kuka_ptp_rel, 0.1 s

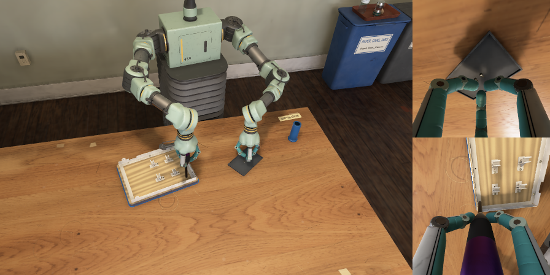R joints 101 24 -108 58 -106 103 31, 631 -218 160, -3 -1 -100, -86 51 2, 24, tips 0 -22 144, 17 8 144, -17 8 144. L joints 72 20 -78 79 -146 99 127, 608 83 30, 20 -7 -98, -18 98 -11, 11, tips 0 14 133, 12 -7 133, -12 -7 132. Torso joints 300. Base. Camera 1419 -430 1165, -64 24 -73, 34 94 2

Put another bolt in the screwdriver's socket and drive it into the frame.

R: GRIP(9.0)
L: PTP_REL {A1 -0.04, A2 0.07, A3 0.00, A4 0.10, A5 -0.02, A6 -0.01, A7 0.04}
L: GRIP(11.0)
